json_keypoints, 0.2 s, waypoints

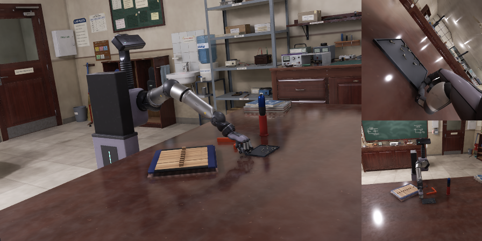R -55 -778 1, 0 -15 -99, -3 -99 15, 0, tips 14 37 88, 16 46 91, 5 37 55, -9 35 49. Base. Camera -1496 -1586 526, 77 61 -20, 60 -79 -11
{"arm": {"points": [-54.7, -760.3, 119.9, -54.2, -768.2, -0.2, -54.8, -788.0, 2.7], "thumb": [13.9, 37.2, 87.7], "index": [15.8, 45.6, 90.9], "middle": [5.3, 37.5, 54.7], "ring": [-8.7, 35.3, 48.8]}, "base": [0.0, 0.0, 0.000]}

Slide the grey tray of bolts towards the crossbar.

{"arm": {"points": [-58.6, -760.5, 118.5, -58.3, -766.9, -1.8, -59.0, -787.9, 1.1], "thumb": [14.0, 28.7, 90.2], "index": [14.9, 50.5, 91.4], "middle": [5.3, 36.9, 59.9], "ring": [-8.7, 33.3, 54.8]}}
